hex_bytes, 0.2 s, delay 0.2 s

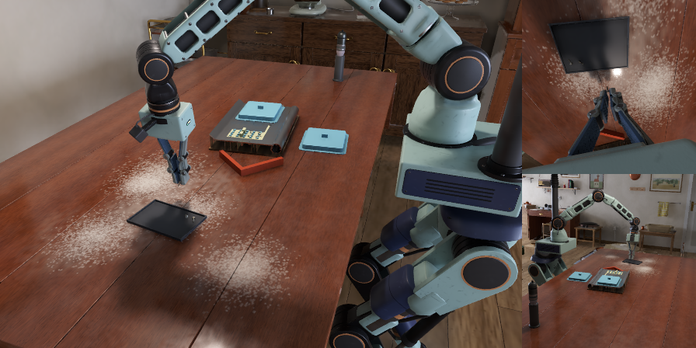R -188 486 859, 5 98 19, -95 -2 31, 6. Base. Camera 554, 0 49 87, 100 0 0

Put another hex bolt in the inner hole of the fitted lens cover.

5CE7ED8787F06A47FEF7E800800800
